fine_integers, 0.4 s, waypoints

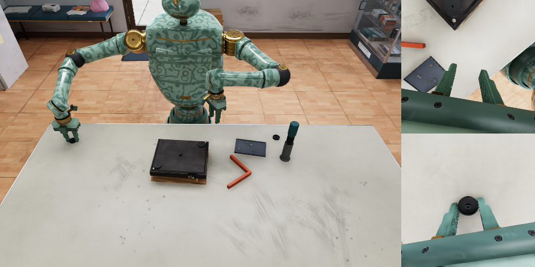R 438 -544 13, 0 0 -100, -1 100 0, 35. L 418 154 153, 0 0 -100, -86 -51 0, 41. Base. Camera 1437 123 991, -73 -2 -68, -3 100 0
43777,-54439,1325,-157,31405,-16,3472,41807,15351,15262,27279,-15517,48,4118,0,0,0

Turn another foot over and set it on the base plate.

43761,-53939,3825,-93,31426,-26,2786,42839,14384,16262,25393,-15572,1534,4117,-1,-43,1
